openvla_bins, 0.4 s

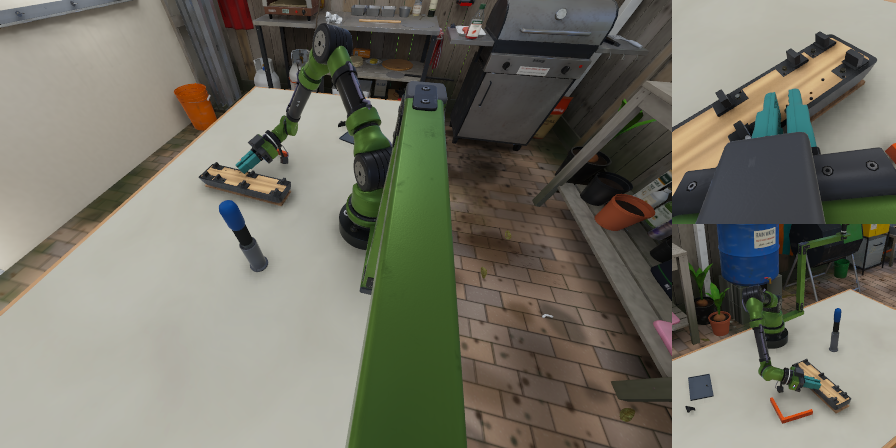R -319 -192 762, -71 70 -11, -66 -59 46, 11. Camera 540, 0 -62 -78

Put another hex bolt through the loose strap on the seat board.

128 128 128 128 128 128 44
